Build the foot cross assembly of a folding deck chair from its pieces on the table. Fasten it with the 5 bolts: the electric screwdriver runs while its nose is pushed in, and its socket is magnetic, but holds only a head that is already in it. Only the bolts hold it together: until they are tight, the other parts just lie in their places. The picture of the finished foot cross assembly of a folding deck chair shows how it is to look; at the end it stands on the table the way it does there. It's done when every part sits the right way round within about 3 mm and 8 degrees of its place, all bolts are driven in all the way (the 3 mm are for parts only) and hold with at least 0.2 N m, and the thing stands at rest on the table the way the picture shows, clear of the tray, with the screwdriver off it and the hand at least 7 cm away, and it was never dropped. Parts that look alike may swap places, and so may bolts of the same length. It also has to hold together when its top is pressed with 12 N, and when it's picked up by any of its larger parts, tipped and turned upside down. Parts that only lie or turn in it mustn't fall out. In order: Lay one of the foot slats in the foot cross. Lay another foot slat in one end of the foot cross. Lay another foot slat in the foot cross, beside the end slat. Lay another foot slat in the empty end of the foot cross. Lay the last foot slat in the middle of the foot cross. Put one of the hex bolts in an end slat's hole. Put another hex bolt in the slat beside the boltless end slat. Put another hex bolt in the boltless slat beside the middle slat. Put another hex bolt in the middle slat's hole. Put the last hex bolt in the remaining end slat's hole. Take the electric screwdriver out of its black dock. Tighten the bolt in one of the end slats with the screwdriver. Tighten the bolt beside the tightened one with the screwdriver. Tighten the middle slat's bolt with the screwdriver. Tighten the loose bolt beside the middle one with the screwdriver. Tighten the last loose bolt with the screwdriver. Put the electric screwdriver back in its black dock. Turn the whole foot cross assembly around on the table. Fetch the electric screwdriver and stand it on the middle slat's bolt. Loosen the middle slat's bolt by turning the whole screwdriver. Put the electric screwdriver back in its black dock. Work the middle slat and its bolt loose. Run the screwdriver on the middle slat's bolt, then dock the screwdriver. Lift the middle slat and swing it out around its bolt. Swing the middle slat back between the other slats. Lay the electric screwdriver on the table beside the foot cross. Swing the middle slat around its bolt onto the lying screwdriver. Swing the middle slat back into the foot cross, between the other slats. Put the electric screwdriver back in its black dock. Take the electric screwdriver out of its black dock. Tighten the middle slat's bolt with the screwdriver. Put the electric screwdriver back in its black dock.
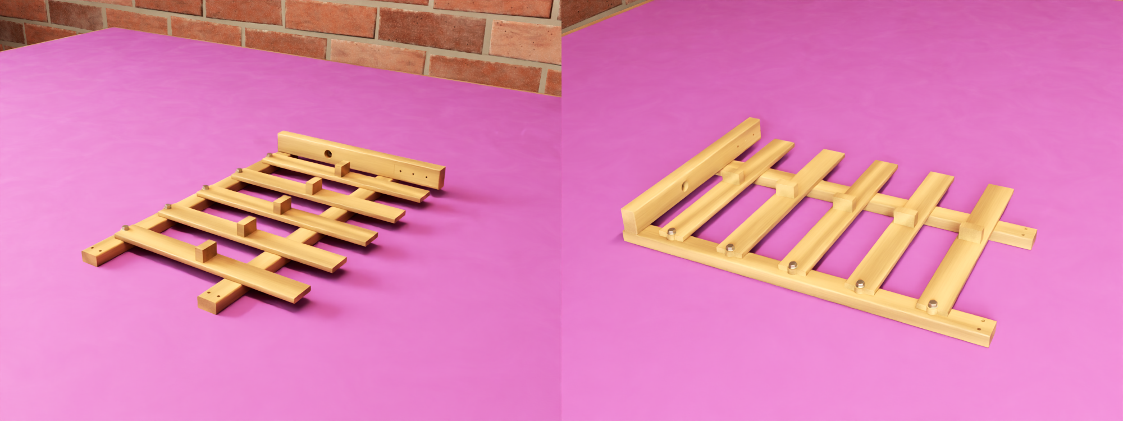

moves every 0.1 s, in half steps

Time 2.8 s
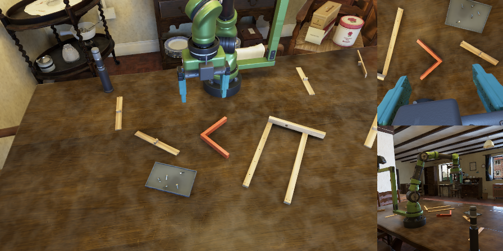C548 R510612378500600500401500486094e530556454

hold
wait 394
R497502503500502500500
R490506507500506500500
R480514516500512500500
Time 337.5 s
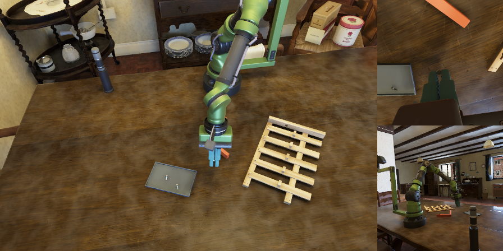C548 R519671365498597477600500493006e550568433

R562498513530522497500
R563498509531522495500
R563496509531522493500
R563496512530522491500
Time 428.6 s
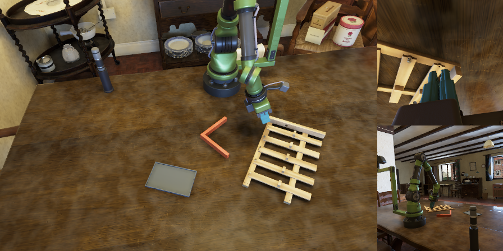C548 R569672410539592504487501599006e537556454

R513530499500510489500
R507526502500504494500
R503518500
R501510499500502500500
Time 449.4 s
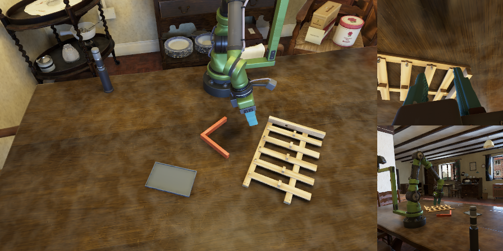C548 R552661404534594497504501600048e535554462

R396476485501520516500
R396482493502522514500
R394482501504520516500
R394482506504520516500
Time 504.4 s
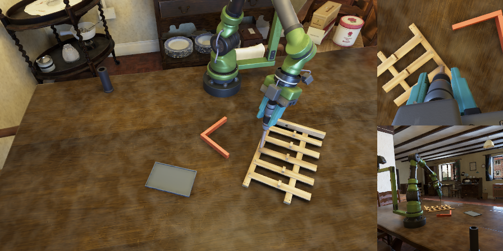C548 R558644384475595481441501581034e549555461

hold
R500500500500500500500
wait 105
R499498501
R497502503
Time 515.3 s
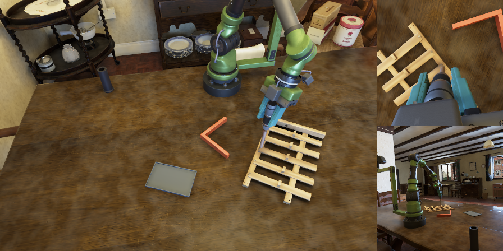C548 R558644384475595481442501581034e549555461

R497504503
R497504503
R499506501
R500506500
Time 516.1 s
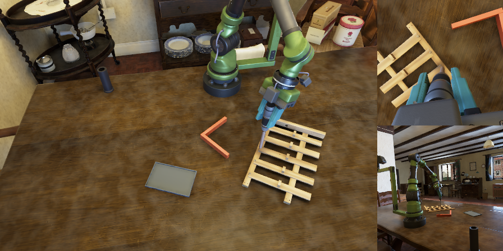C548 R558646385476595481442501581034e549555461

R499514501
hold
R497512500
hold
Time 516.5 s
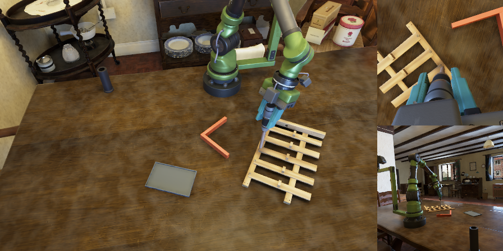C548 R558646385476595481442501581034e549555461

hold
R497514503
hold
hold
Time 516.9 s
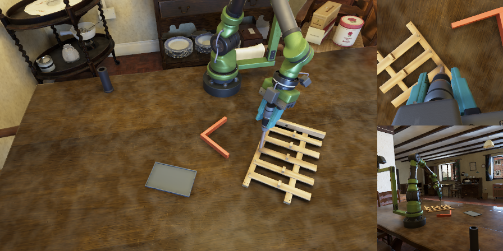C548 R558646385476595481442501581034e549555461

hold
R497514500501500501500
hold
R497516503
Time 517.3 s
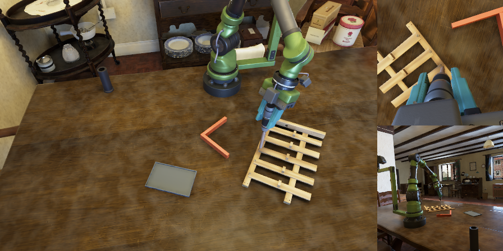C548 R558646385476595482441501581034e549556461

hold
R499516501
hold
hold
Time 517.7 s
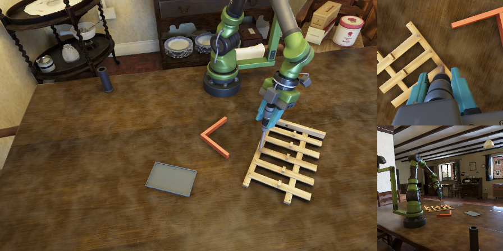C548 R558646385476595482441501581034e549556461

hold
hold
hold
hold
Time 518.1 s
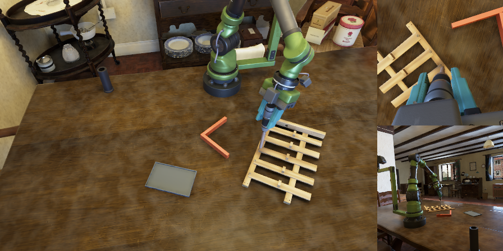C548 R558646385476595482441501581034e549556461

R497518503
hold
hold
hold
hold
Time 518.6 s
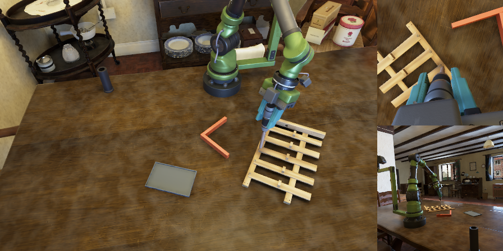C548 R558646385476595482441501581034e549556461

hold
hold
hold
hold
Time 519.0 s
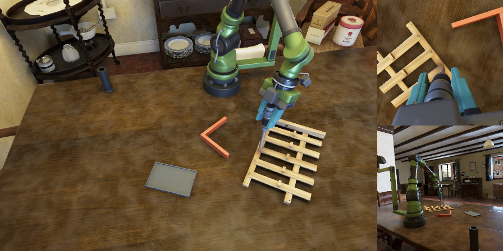C548 R558646385476595482441501581034e549556461

R497520503
hold
R499520501
hold
hold
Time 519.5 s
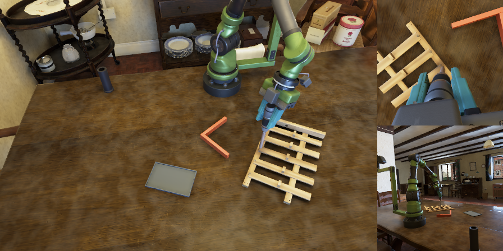C548 R558646385476595482441501581034e549556460

hold
hold
hold
hold
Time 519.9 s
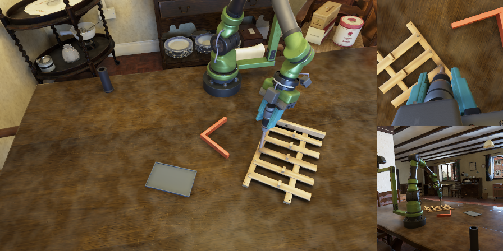C548 R558646385476595482441501581034e549556460

hold
hold
hold
hold
hold
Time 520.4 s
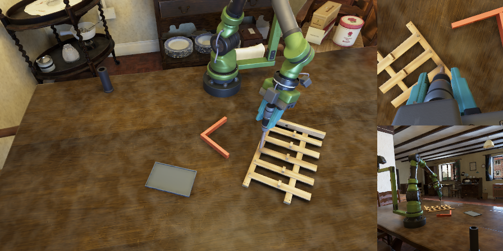C548 R558646385476595482441501581034e549556460

hold
hold
hold
hold
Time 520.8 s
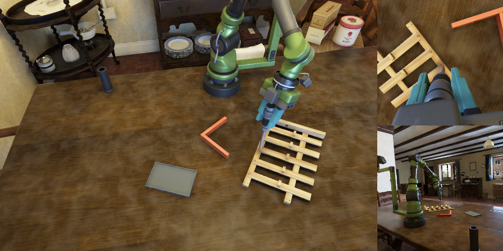C548 R558646385476595482441501581034e549556460

hold
hold
hold
hold
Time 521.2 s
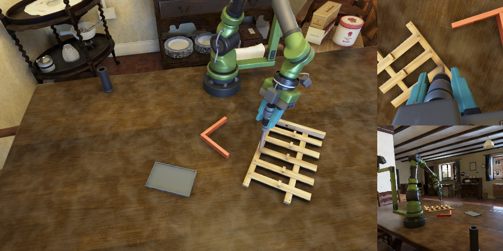C548 R558646385476595482441501581034e549556460

R497516503
R497512503
R497506503
R499500501
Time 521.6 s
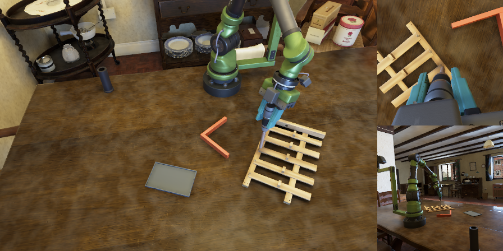C548 R558646385476595481442501581034e549555461

R499496501
R499494501
R497494500
hold
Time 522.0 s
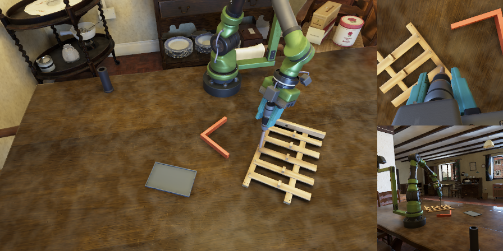C548 R558645385475595482442500581034e549555461

hold
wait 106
R503500500
hold
R503502500
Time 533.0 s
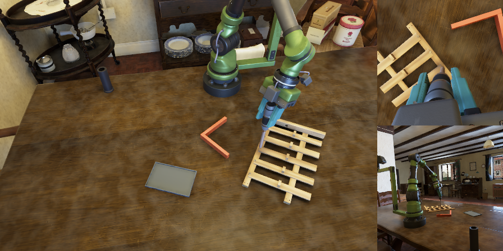C548 R558645385475595482442500581034e549555461

R501504501
R501506501
R501510501
R501512501
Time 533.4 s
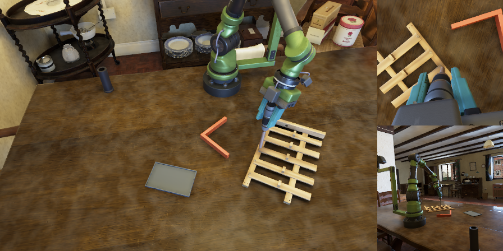C548 R558646385475595481442500581034e549556461

R501512501
R500514500
hold
R499514501
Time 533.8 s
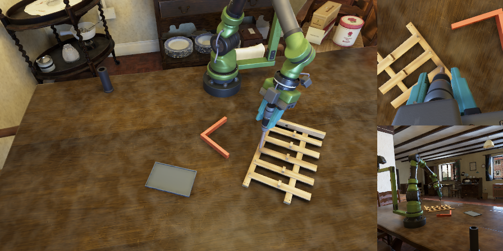C548 R558646385475595482441500581034e550556460

hold
hold
hold
R499516501
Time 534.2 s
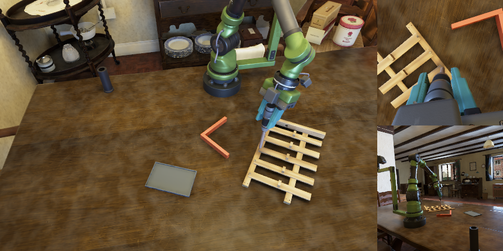C548 R558646385475595482441500581034e549556460

hold
R500516503
hold
hold
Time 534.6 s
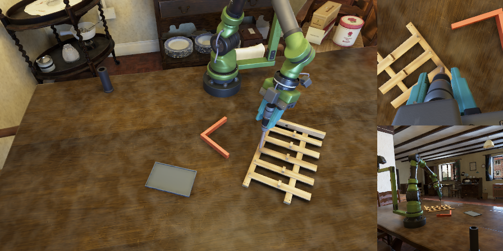C548 R558646385475595482441500581034e549556460

hold
hold
R500518503
hold
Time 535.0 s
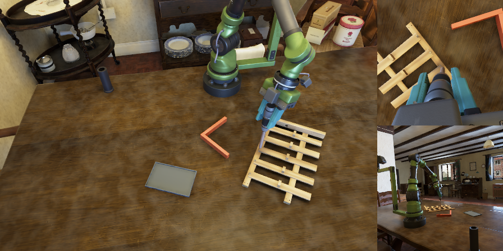C548 R558646385475595482441500581034e549556460

hold
R499518501
hold
hold
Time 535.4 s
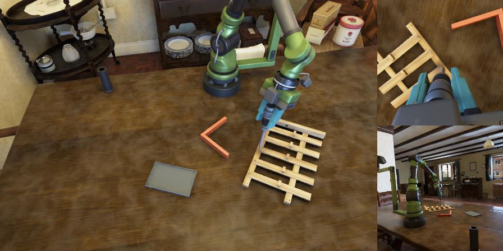C548 R558646385475595482441500581034e549556460

R500520503
hold
hold
hold
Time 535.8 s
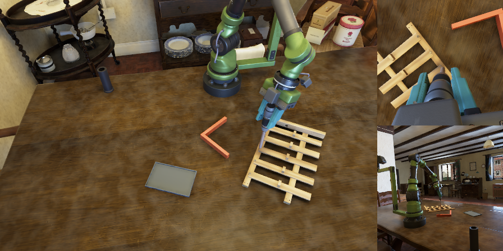C548 R558646385475595482441500581034e549556460

hold
hold
hold
R500522503
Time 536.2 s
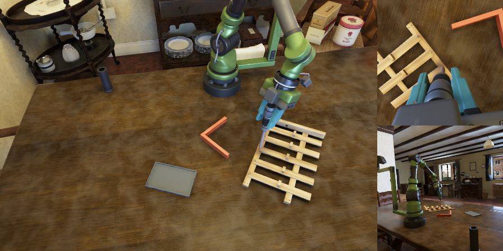C548 R558646385475595482441500581034e549556460

hold
R498522504
hold
hold
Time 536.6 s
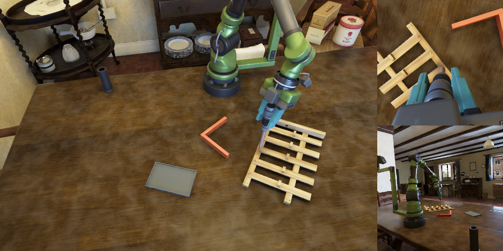C548 R558646385475595481441500581034e549556460

hold
hold
hold
hold
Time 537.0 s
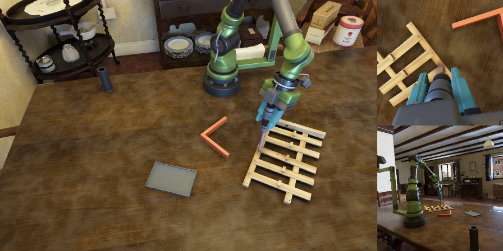C548 R558647385475595481441501581034e549556460

hold
hold
hold
hold
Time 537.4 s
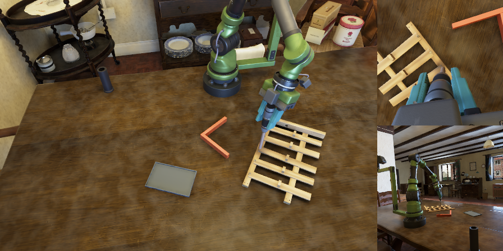C548 R558647385475595481441501581034e549556460

hold
hold
hold
hold
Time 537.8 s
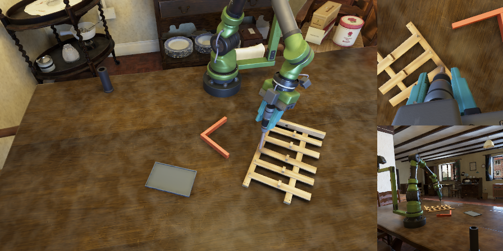C548 R558647385475595481441501581034e550556460

hold
hold
hold
hold
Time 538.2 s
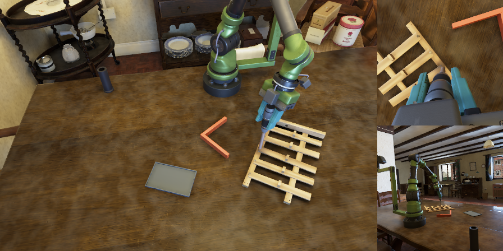C548 R558647385475595481441501581034e550556460

hold
hold
hold
hold
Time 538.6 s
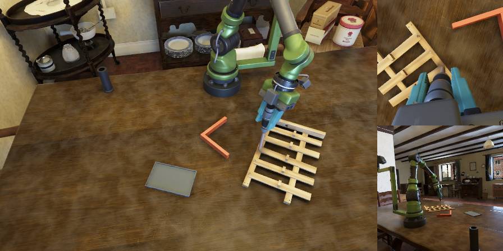C548 R558648385475595481441501581034e550556460

hold
hold
hold
hold
